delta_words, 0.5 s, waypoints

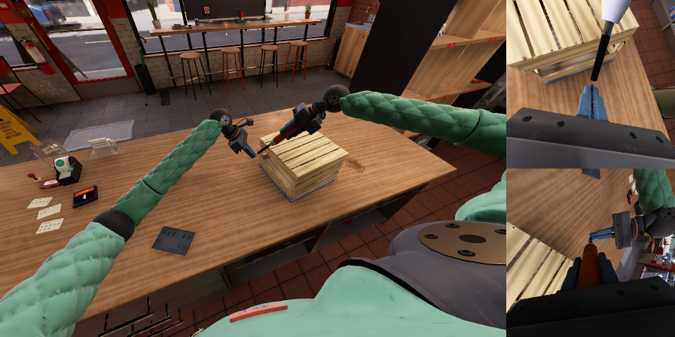R 130 428 598, -71 71 4, -71 -71 5, 31. L -4 547 605, 58 81 -4, -7 0 -100, 2. Base. Head -21 46. Camera 1523, 0 73 69, 100 0 0

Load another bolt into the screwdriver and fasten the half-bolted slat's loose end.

R up 1 tipaway 0 close 10 L right 8 up 9 tipaway 0 close 1 B500500500
